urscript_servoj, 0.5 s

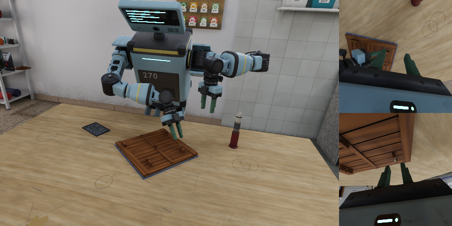R joints 95 -6 -97 88 -137 62 -125, 438 212 84, 37 44 -82, -76 65 1, 28. L joints 136 72 -106 123 -82 90 -170, 401 339 244, 1 0 -100, 65 76 0, 50. Torso joints 430. Base. Camera 1386 384 646, -89 -21 -41, -25 97 4
servoj([1.6501, -0.1094, -1.6912, 1.5314, -2.3953, 1.0778, -2.1806]) # right
rq_move(190) # right
servoj([2.3727, 1.2490, -1.8513, 2.1491, -1.4268, 1.5694, -2.9647]) # left
rq_move(139) # left
set_torso([0.430])
set_base([0.000, 0.000, 0.0000])

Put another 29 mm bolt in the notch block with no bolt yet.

servoj([1.6475, 0.0720, -1.6203, 1.6997, -2.2349, 1.1080, -2.1428]) # right
servoj([2.3727, 1.2500, -1.8514, 2.1491, -1.4270, 1.5693, -2.9655]) # left
